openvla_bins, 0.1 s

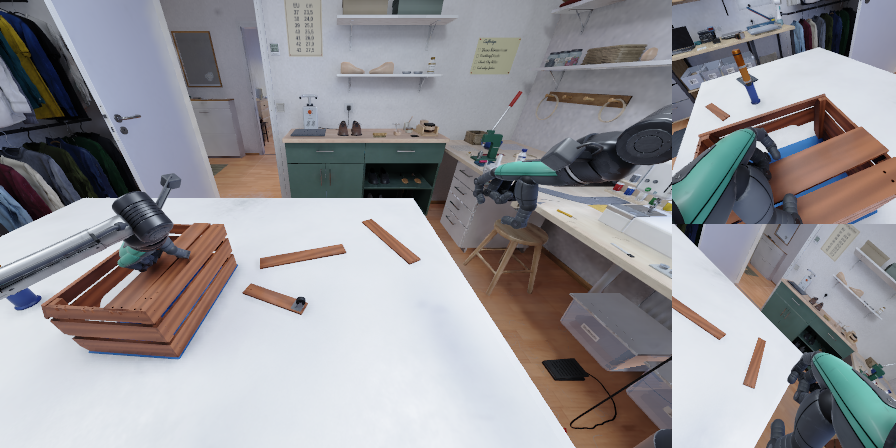R 307 -21 445, -5 74 67, -25 -66 71, 32, tips 16 15 108, 15 79 109, 6 44 74, -10 40 66, -21 39 60. L -398 79 536, 6 53 84, 100 0 -7, 31, tips 16 -16 107, 16 -78 108, 6 -45 63, -11 -43 56, -22 -41 51. Base. Head 0 23. Camera 1275, 0 -84 -54

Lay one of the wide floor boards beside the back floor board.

128 128 128 128 128 128 84 128 128 128 128 128 128 128 128 128 128 128 128 128 128 128 128 125 126 124 128 128 83 128 128 128 128 128 128 128 128 128 128 128 128 128 128 128 128 128 128 128 128
